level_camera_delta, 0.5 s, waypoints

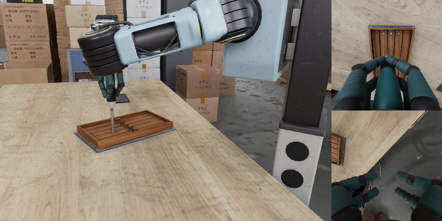R 143 133 1295, 0 100 0, 50 0 87, 30, tips 19 -23 109, 19 23 109, -19 23 109, -19 -23 109. L -181 249 902, 1 100 0, -62 0 78, 0, tips 21 6 129, 19 -9 131, -19 -3 129, -19 8 131. Base. Camera 411, 1 32 95, 100 -2 0

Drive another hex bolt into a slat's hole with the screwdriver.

R500500500500500500501t500500500i500500500m500500500r500500500 L500499500500500500500t498494497i500517491m500511494r500483492 B500500500
